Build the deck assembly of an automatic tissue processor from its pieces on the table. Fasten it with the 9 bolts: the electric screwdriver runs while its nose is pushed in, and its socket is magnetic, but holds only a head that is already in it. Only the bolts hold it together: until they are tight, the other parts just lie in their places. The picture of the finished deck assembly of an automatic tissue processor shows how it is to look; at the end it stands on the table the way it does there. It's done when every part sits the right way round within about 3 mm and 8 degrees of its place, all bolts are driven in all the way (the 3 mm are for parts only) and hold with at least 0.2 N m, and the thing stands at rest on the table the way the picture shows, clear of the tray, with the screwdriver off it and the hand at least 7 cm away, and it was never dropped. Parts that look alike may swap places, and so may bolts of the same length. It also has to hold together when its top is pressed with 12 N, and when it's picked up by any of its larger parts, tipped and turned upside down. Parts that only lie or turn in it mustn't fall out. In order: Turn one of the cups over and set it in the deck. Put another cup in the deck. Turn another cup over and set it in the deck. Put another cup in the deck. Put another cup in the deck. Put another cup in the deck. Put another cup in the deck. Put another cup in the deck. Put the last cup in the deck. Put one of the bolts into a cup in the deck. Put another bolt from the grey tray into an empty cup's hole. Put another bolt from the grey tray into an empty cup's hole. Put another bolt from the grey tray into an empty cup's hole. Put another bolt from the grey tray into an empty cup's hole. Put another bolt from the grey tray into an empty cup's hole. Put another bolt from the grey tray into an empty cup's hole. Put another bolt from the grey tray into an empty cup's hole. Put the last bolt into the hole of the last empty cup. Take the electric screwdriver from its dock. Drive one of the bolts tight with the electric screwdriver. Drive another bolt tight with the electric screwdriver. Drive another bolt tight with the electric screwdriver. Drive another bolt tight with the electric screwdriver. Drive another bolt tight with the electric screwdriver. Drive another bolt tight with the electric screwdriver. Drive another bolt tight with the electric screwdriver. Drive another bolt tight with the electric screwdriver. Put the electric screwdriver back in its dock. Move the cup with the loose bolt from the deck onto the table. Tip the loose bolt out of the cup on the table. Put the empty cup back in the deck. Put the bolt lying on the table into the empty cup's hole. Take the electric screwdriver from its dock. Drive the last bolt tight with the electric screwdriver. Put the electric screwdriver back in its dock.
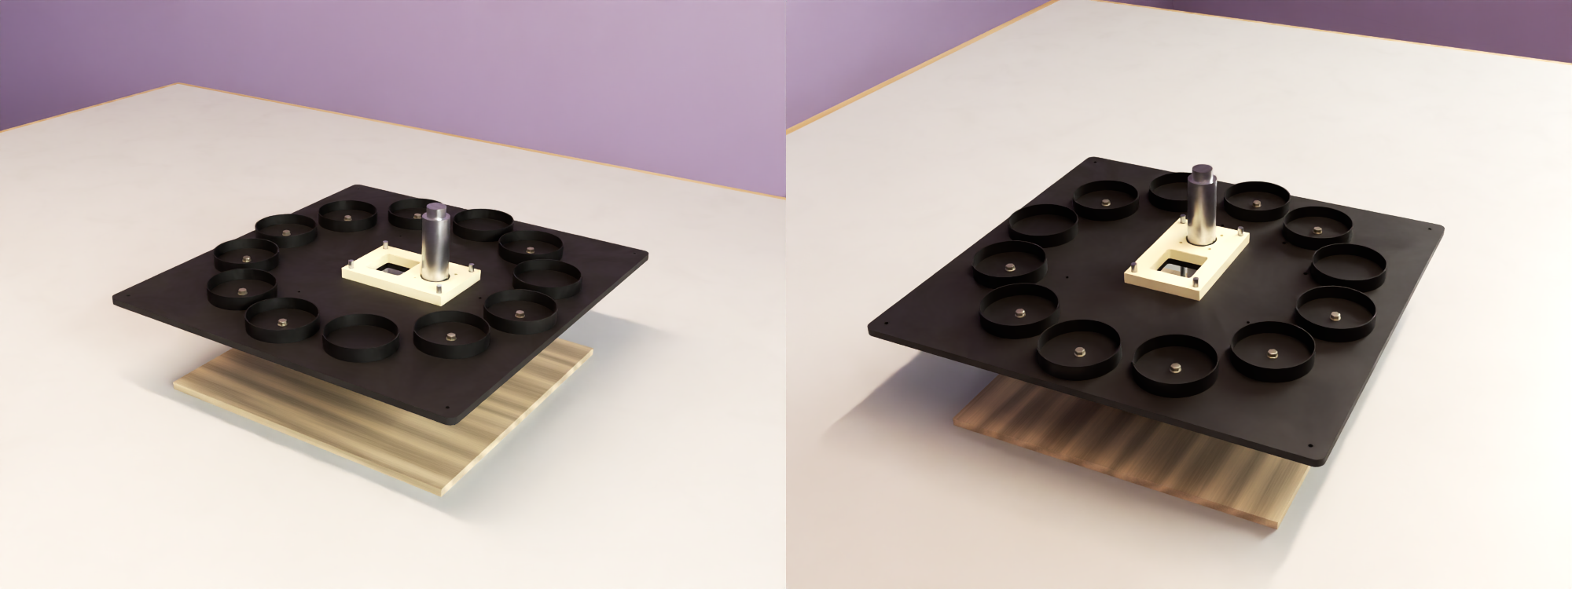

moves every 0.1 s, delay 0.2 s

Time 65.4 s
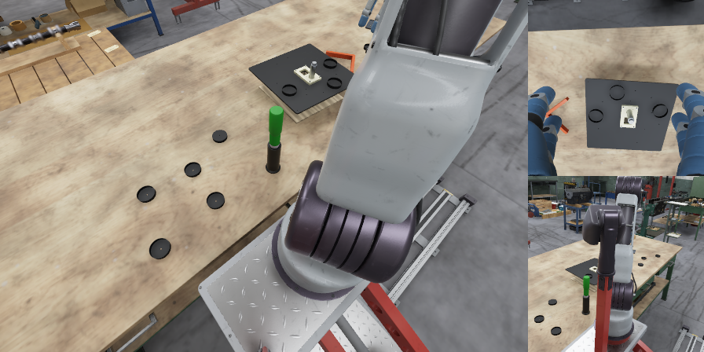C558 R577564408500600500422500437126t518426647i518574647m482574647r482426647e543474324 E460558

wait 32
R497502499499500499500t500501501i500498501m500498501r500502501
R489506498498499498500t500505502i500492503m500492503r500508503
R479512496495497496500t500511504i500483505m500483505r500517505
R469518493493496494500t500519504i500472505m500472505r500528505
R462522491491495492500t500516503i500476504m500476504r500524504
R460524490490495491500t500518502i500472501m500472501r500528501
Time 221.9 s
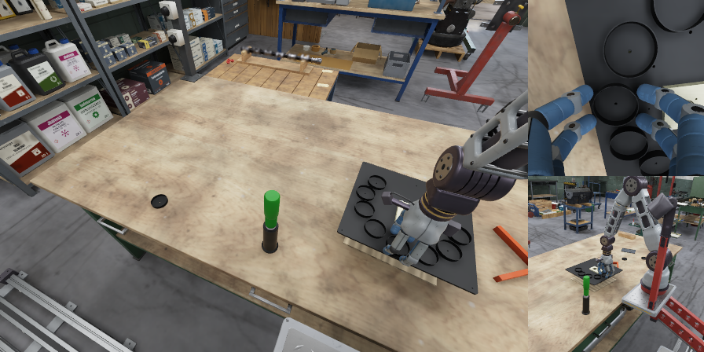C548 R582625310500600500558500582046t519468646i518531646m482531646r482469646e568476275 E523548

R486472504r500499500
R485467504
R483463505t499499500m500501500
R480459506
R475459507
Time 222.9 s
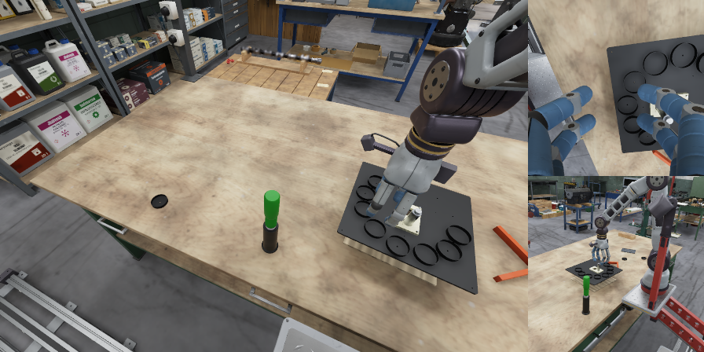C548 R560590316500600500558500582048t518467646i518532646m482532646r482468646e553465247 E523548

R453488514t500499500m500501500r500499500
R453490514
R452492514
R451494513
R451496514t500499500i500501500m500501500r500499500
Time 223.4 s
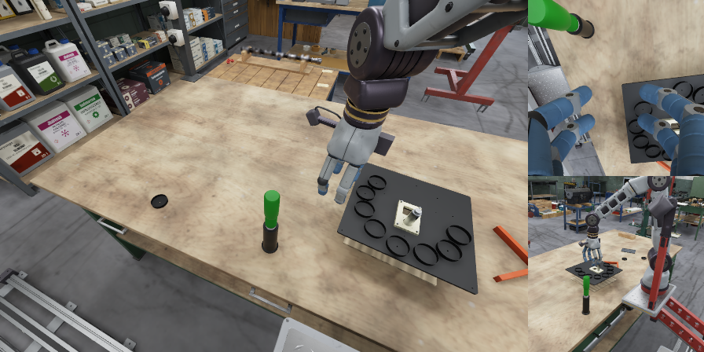C548 R535583324501600500558500582050t518467646i518533646m482533646r482467646e547465247 E523548

R451497514
R452498515
R452498516
R452498516
R452498515
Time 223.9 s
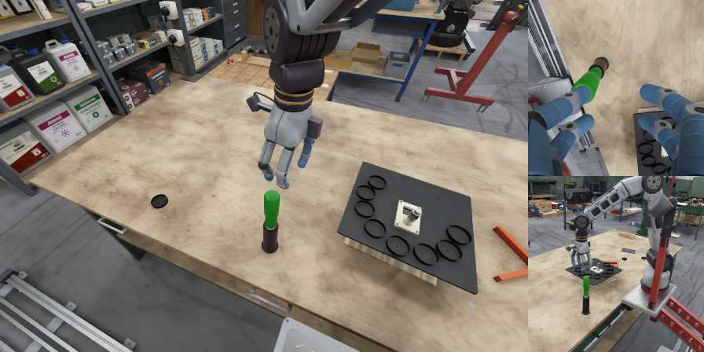C548 R509581331500600499558500582052t518466646i518534646m482534646r482466646e539468256 E523548

R452500514t500499500i500502500m500502500r500499500
R452502513
R452503513t500498500r500498500
R451504514
R450506515
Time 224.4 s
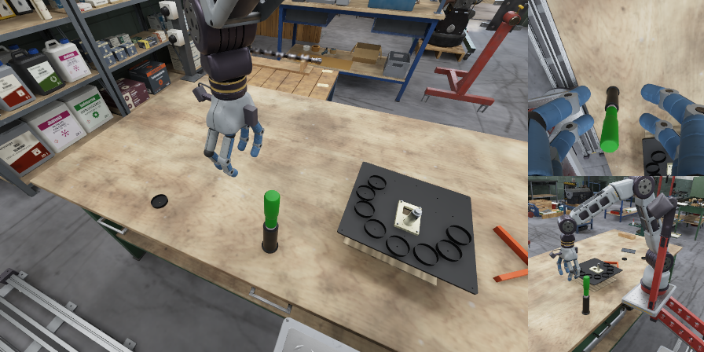C548 R483581339500600499558500582054t518465646i518535646m482535646r482465646e527474267 E523548

R450507515
R451509515
R453513515
R455516514
R456518513
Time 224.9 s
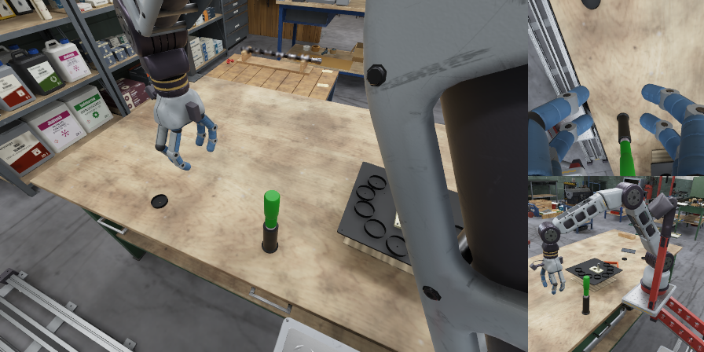C548 R457584347500600499558500582055t518464646i518536646m482535646r482464646e512484278 E523548

R457521512t500499500i500501500m500501500r500499500
R459525511
R462530510
R465536511i500501501
R470541509
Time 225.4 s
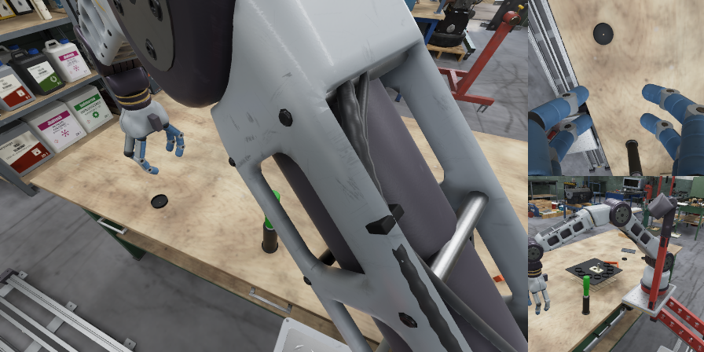C548 R434596354500600499557501582057t518463646i518536646m482536646r482464646e496501287 E523548

R477544507
R482545505
R484548504
R484549504
R484548505
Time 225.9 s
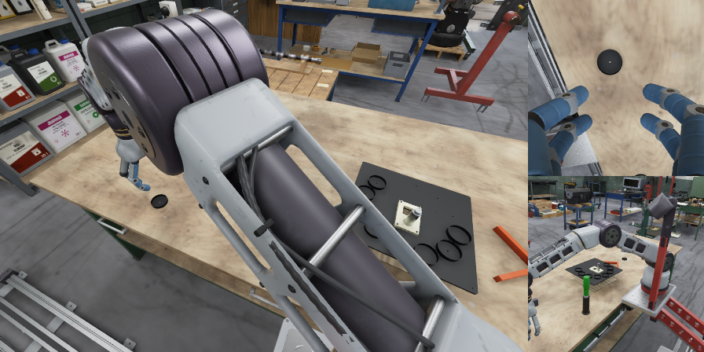C548 R421618358500600499558501582058t518463646i518537647m482536646r482464646e484521295 E523548

R486542505
R489532504501500500500
R493520502
R496509501
hold
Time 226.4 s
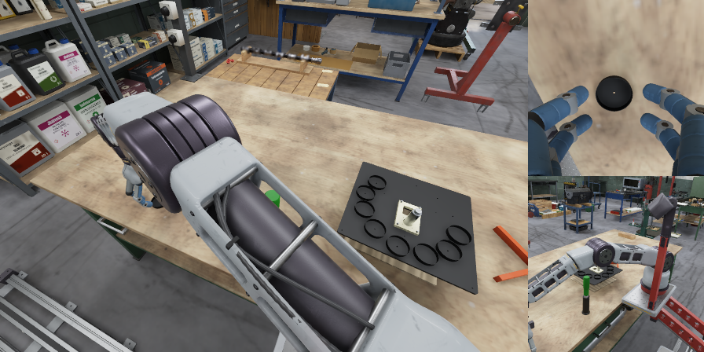C548 R413640360500600500557500582058t518463646i518537647m482536646r482464646e477541299 E523548

R500500500
hold
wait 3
R500501499
R501503499
R501505499
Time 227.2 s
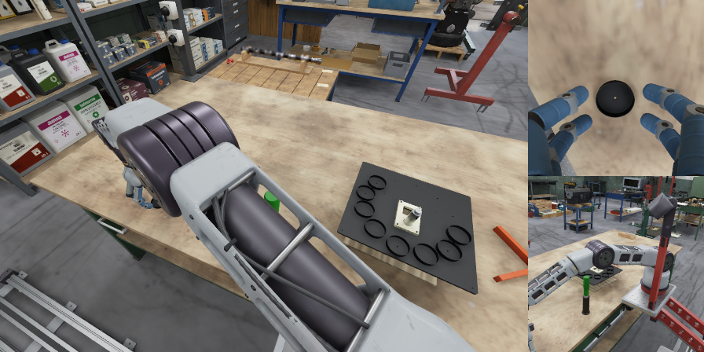C548 R413641360500600500557500582058t518463646i518537647m482536646r482464646e476544299 E523548

R501506499
R500506499
R500505499
R501505499
R501505499
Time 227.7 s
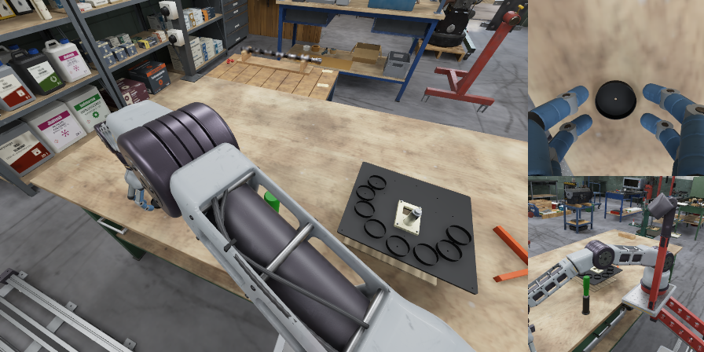C548 R413644359500600500557500582058t518463646i518537647m482536646r482464646e476544299 E523548

R500505500
R500505500
R500504500
R500503500
hold
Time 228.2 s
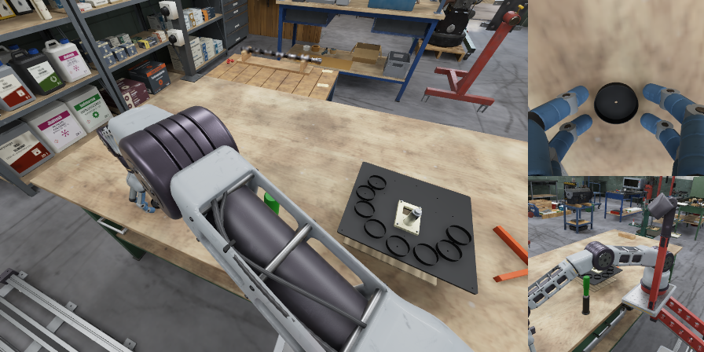C548 R413646359500600500557500582058t518463646i518537647m482536646r482464646e476545299 E523548

R500501500
R500501500
R500502500
hold
R500500500
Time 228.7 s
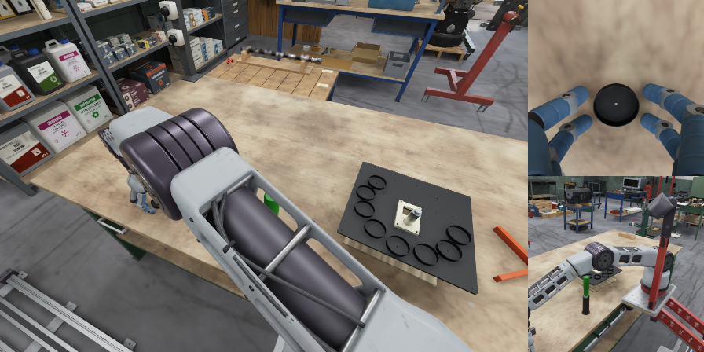C548 R413647359500600500557500582058t518463646i518537647m482536646r482464646e476546299 E523548

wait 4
Rt500502501i500497500m500498501r500502501
Rt500506501i500494500m500494501r500506501
R500499500t500509500i500491500m500491500r500509500
Rt500511500i500489500m500489500r500512500
Rt500511500i500488500m500489500r500512500
Rt500504499i500495499m500495499r500505499
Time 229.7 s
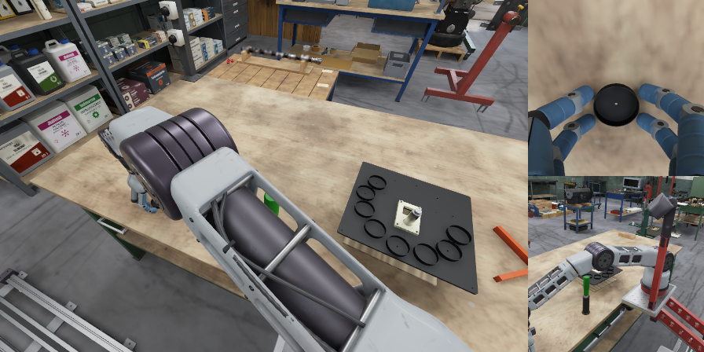C548 R413647359500600500557500582045t518470647i518531647m482530647r482469647e476546299 E523548

Rt500506498i500492497m500490497r500508497
Rt500509496i500487495m500486495r500513495
Ri500488496
hold
Rr500512497
Rt500508498
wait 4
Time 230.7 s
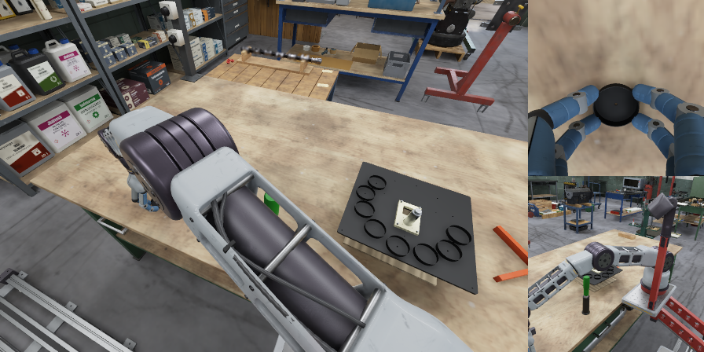C548 R413647359500600500557500582035t519474646i518526646m482526646r482474646e476546299 E523548

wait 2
R500498500
R500492500
R501484500
R501475500500499500500
R501467500
R505461500500498500500
R512461499500497500500
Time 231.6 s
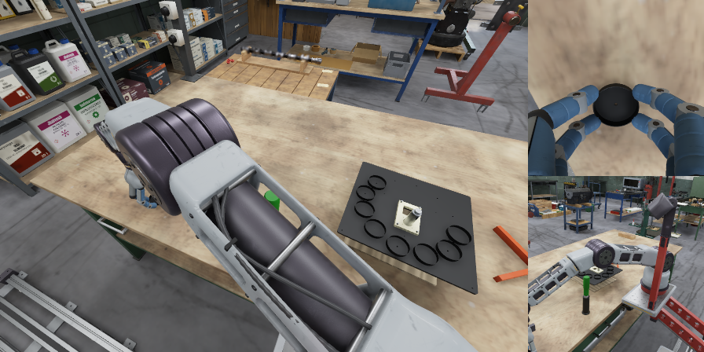C548 R414641359500600500557500582035t519474646i518526646m482526646r482474646e476542299 E523548

R527470500499497500500
R539480501499497499500
R546487501500496499500
R547490500500496500500
R549492501500497500500
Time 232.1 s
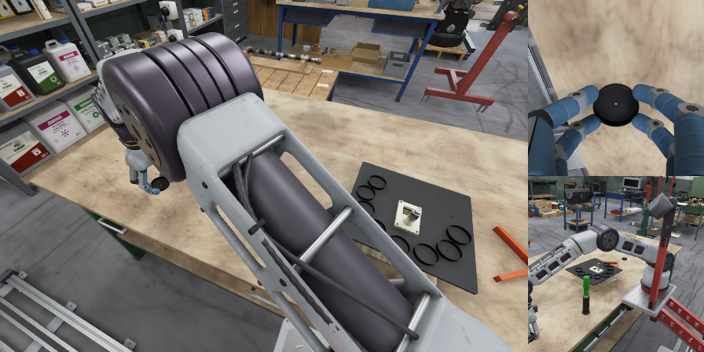C548 R424624359500600500553500585035t519474646i518526646m482526646r482474646e484524297 E523548

R549493501500497500500
R549494500500496499500m501488497r501512497
R549496501499496499500m501488497r501512497
R549497501499497500500m501488497r501512497
R550498502500497500500i501490498m501488497r501512497
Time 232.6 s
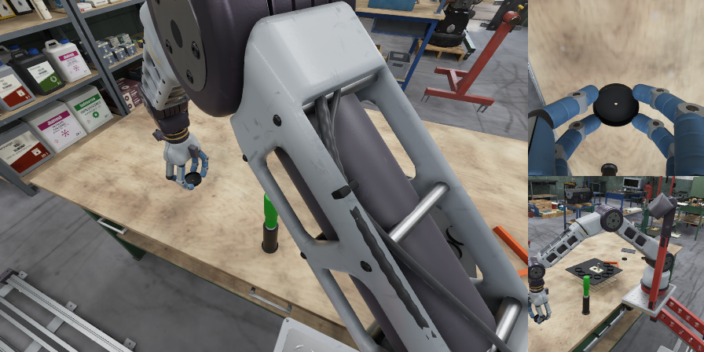C548 R450620359500600500547500588035t519474646i518526646m482526646r482474646e498507295 E523548

R551498502500497499500i501490498m501488497r501512497
R551499502500497499500i501490498m501488497r501512497
R549498501500497500500i501489497m501488496
R548498500500497500500i501489497m501488496
R549499501500497499500i501489497m501488496r501512496
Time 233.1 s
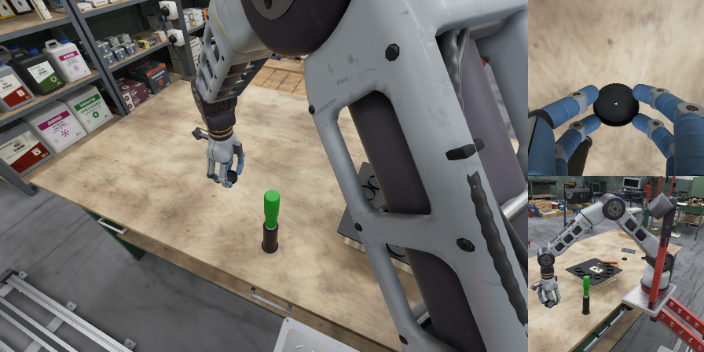C548 R477619360500600500542500591035t519475646i518526646m482526646r482474646e513497295 E523548

R549499503500496499500m501488497r501512497
R549499503500497500500i501490497m501488497r501512497
R550499502500497500500i501489497m501488497r501511497
R551500502500497500500i501489497m501488497r501511497
R551501502500497499500i501490498m501488497r501511497
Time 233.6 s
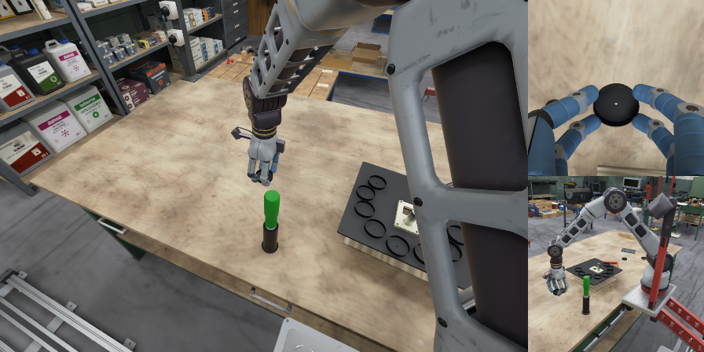C548 R503618361500600500536500593035t519475646i518526646m482526646r482474646e526491295 E523548

R550500502500497499500i501490498m501488497r501511497
R549499501500497499500i501490498m501488497r501511497
R549500501500497500500i501489497m501487497r501511497
R549500501500496500500i501489497m501487497r501511497
R551500501500496500500i501489497m501487497r501511497
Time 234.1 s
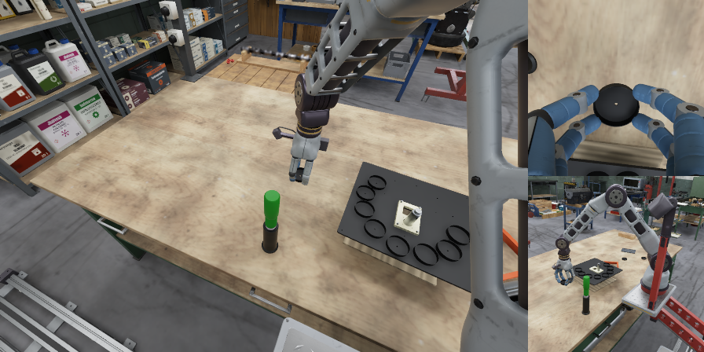C548 R530618362500600501531500595035t519475646i518526646m482526646r482474646e540489295 E523548

R551499500500497499500i501489497m501488497r501511497
R550499500500497499500i501489497m501488497r501511497
R548500501500497499500i501489497m501488496r501511497
R548501502500497500500i501489497m501487496r501511497
R548501501500497500500i501489497m501487496r501511497
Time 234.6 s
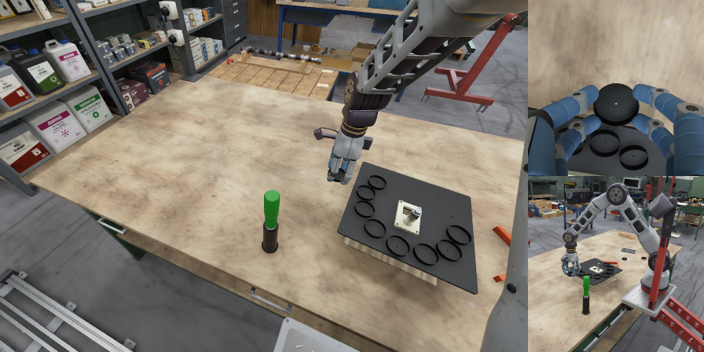C548 R557618362500600501524500597035t519475646i518526646m482526646r482474646e554488295 E523548

R549500501500496499500i501490497m501488497r501511497
R549500502500496499500i501490497m501488497r501511497
R549501502499497500500i501490497m501488497r501511497
R550502502500497500500i501490498m501488497r501511497
R549503502500496499500i501490498m501488497r501511497
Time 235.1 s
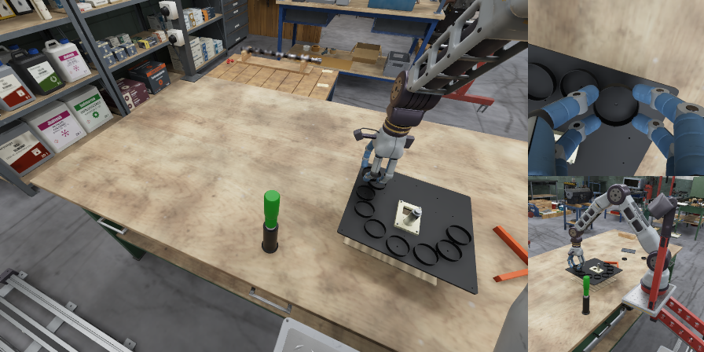C548 R583618363500600501518500598035t519475646i518526646m482526646r482474646e567490296 E523548

R545503501500496499500i502490498m502488497r502511497
R532506500500496500500i502489497m502488497r502511497
R519509500500496500500i502489497m502488497r502511497
R507506500i502489497m502488497r502511497
R502502500i502489497m502488497r502511497
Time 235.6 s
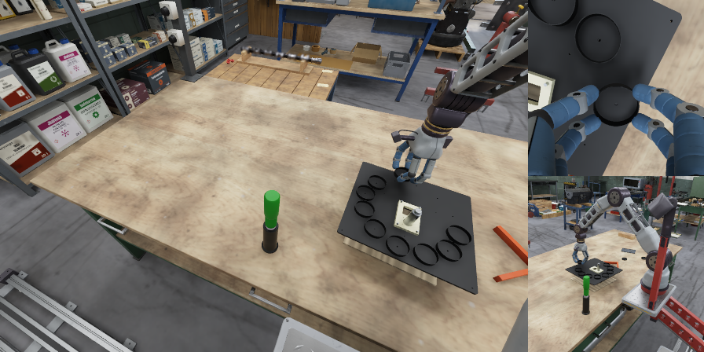C548 R606620363499600500511500599035t519475646i518526646m482526646r482474646e579495297 E523548

Ri502489497m502488497r502511497
Ri502489497m502488497r502511497
Ri502490497m502488497r502511497
Ri502490497m502488497r502511497
Ri502490497m502488497r502511497
Ri502490497m502488496r502511497
Ri500489497m500488497
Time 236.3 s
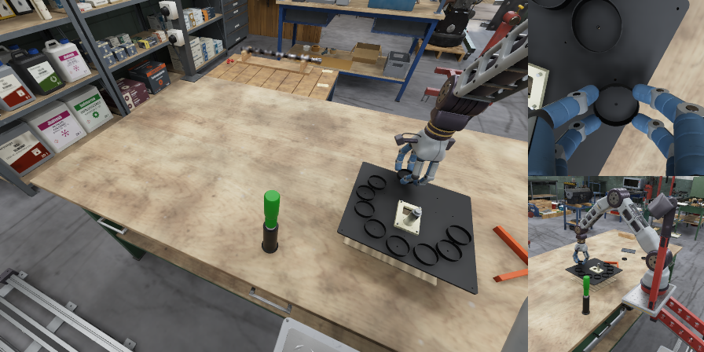C548 R608621363500600500509500600035t519475646i518526646m482526646r482474646e580496298 E523548

R498501500
R495501500r500512497
R494501501
R495501501
R495502500
R494502500
R494501501
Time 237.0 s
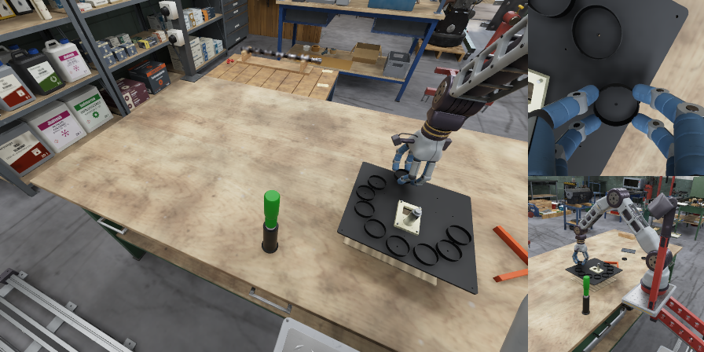C548 R606622363500600500509500600035t519475646i518526646m482526646r482474646e579496298 E523548

R494501501
R494502500
R495502500
R497503500
R498505500
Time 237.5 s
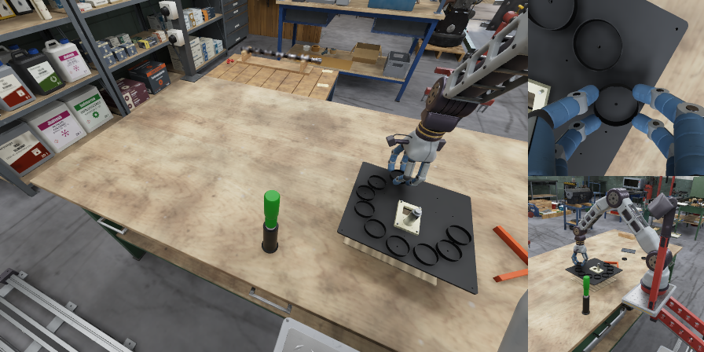C548 R603623364500600500509500600035t519475646i518526646m482526646r482474646e578496299 E523548

R499506500
R500505500
R500503500
R500502500
R500502500
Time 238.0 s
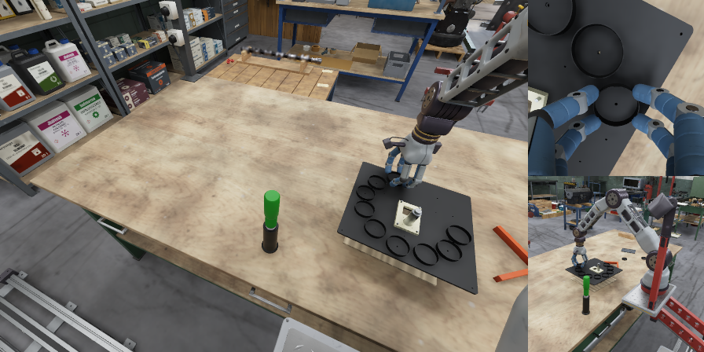C548 R602625364500600500509500600035t519475646i518526646m482526646r482474646e578497300 E523548

hold
R500501500
R500502501
hold
R500500500
hold
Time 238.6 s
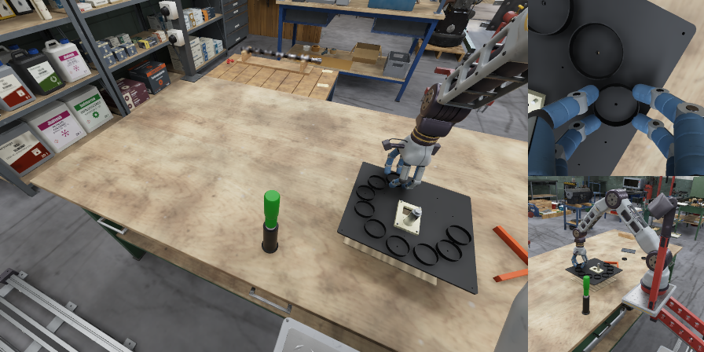C548 R602626364500600500509500600035t519475646i518525646m482526646r482474646e578498300 E523548

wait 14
Rt500506499i500492498m500491498r500508498
Rt500502500i500498500m500497500r500502500
Rt500499500i500501500m500501500r500499500
hold
Rt500499500i500501500m500501500r500499500
Rt500499500m500501500
Rt500497500i500503500m500503500r500497500
Rt500495500i500505500m500504500r500495500
Rt500497500i500504500
Ri500502500
hold
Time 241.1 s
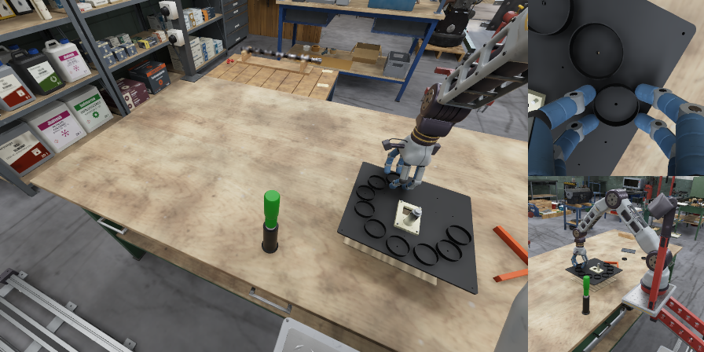C548 R602626364500600500509500600043t519470647i518530646m482530646r482471646e578498300 E523548

hold
hold
hold
hold
Rr500501500
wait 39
R500496500
R500491500
R500483500
R500476501
R500476500t500499500r500499500
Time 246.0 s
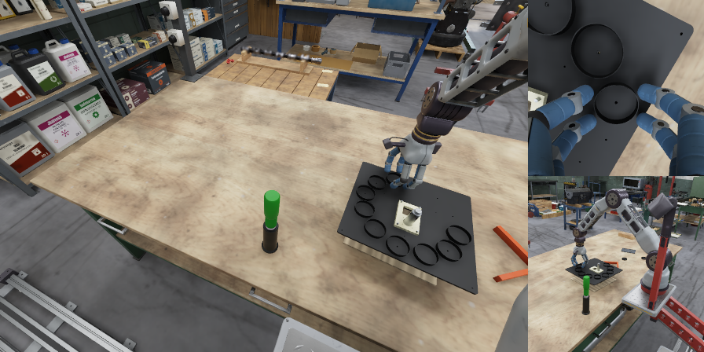C548 R602624364500600500509500600047t519469647i518532646m482531646r482469646e578497299 E523548

R500482500
R500490500
hold
hold
hold
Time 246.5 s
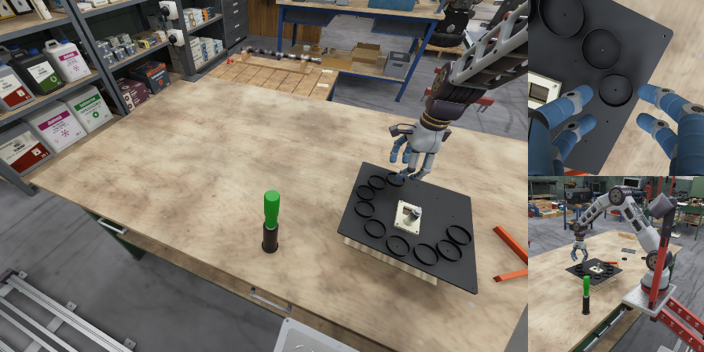C548 R602614364500600500509500600048t519468647i518532646m482531646r482468646e576492295 E523548

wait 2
B500499500
B500493500
B500483500
B500471500
B500460500
B500451500
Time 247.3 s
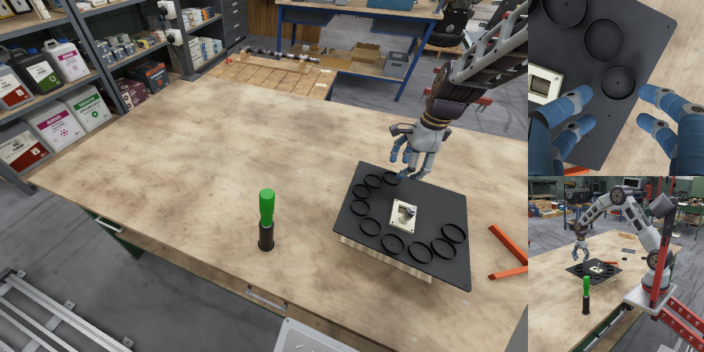C548 R603622362500600500510500600048t519468647i518532646m482531646r482468646e575500294 E523548

B500444501
B501439501
B501435501
B500432500
B500432500
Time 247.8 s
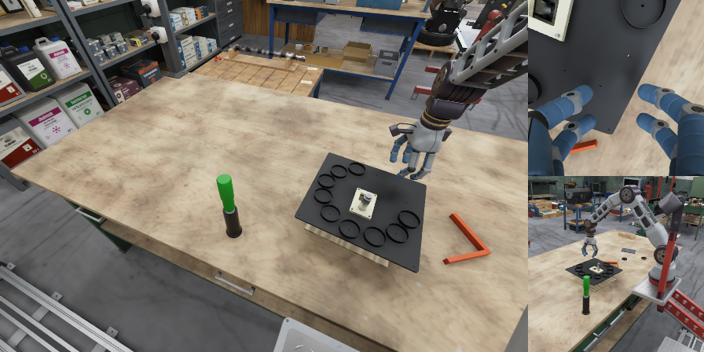C548 R603618362500600500509500600048t519468647i518532646m482531646r482468646e574495295 E523548

B500434500
B500437501
B500442501
B500450500
B500459500
